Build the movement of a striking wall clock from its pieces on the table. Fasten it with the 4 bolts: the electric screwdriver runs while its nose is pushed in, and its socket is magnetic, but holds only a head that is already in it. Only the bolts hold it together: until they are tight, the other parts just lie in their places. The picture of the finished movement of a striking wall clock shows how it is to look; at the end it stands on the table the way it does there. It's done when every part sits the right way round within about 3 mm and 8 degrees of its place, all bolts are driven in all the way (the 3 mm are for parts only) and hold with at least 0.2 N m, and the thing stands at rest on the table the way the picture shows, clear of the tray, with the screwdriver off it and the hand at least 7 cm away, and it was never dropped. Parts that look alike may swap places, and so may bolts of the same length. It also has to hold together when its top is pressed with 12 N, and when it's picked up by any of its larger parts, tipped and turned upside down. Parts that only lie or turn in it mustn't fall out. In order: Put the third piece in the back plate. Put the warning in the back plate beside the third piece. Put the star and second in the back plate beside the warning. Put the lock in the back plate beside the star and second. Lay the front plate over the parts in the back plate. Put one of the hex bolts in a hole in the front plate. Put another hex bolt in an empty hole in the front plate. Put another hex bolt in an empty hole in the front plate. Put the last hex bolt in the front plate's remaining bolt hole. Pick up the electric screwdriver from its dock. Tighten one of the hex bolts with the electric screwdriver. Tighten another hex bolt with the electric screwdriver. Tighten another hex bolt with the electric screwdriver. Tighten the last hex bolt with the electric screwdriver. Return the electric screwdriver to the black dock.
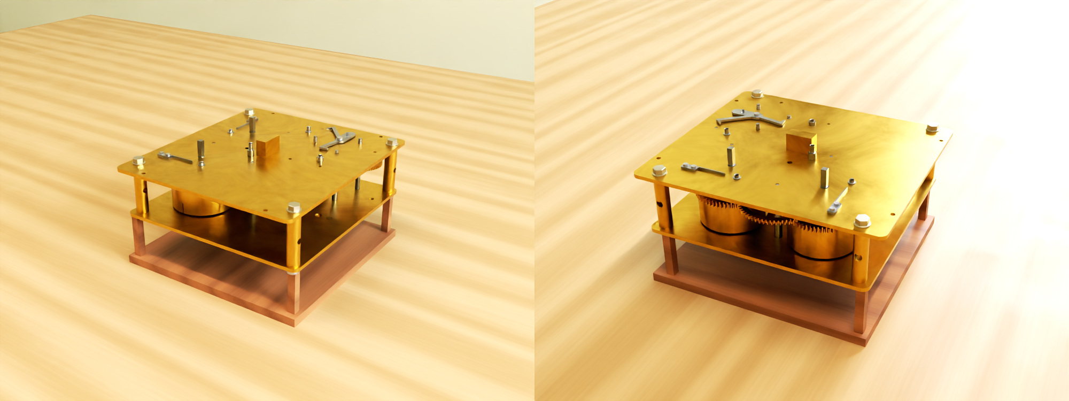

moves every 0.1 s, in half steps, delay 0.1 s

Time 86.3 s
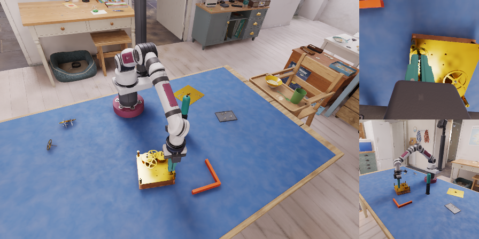C545 R511683362498600500402498478003

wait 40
R500500500500500500504
R500498500
R500494500
R500484500
R500474500
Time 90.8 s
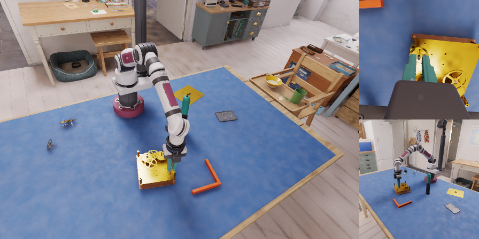C545 R511682362498600500402498478009

R486466509501502497500
R468462519503502495500
R444468534506502492500
R421476548509502489500
R412482553508504487500
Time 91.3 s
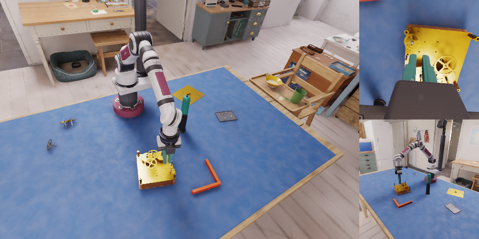C545 R504674366503600501402503479009

R409486556508504487500
R409490556506504485500
R408492554503504484507
R408494554503504484500
R410496551501504485500
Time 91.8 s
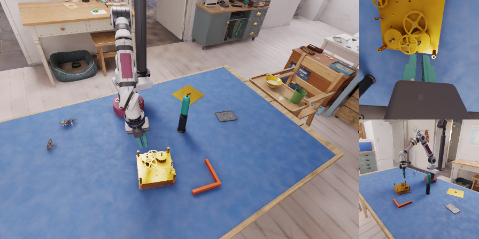C545 R480670381519598504403519483009

R410498551497504484500
R410500553495504485500
R410504553495506485500
R407506550493506485500
R407508550489506487500
